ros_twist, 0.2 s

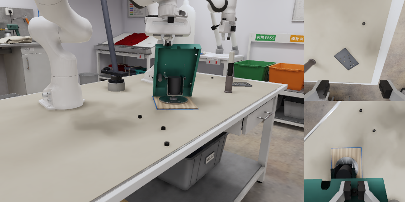R 392 -46 286, 25 -28 -93, -73 -69 1, 10. L 339 679 291, 0 0 -100, -7 100 0, 80. Camera 1067 -962 345, -61 74 -28, 77 64 2

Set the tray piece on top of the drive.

right_twist: {linear: {x: 0.077, y: -0.078, z: -0.068}, angular: {x: 0.25, y: 0.22, z: -0.02}}
right_gripper: {position: 0.000}
left_twist: {linear: {x: -0.001, y: 0.001, z: 0.000}, angular: {x: 0.00, y: 0.00, z: 0.00}}
left_gripper: {position: 0.080}
